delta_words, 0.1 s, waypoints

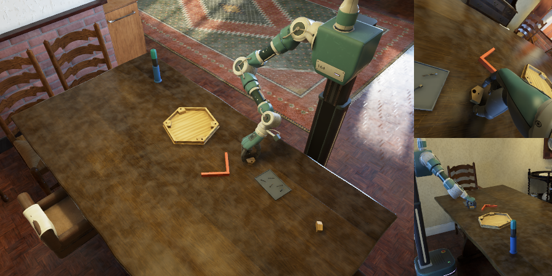R 185 1228 1028, 3 99 -12, -95 0 -30, 33, tips 15 14 124, 15 80 125, 6 44 74, -10 40 66, -22 39 59. Base. Camera 2011, -1 72 69, 100 2 0

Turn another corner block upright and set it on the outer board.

R down 3 near 1 tipaway 6 tipleft 2 close 1t500501500i500500500m500500500r500500500l500500500 B500500500
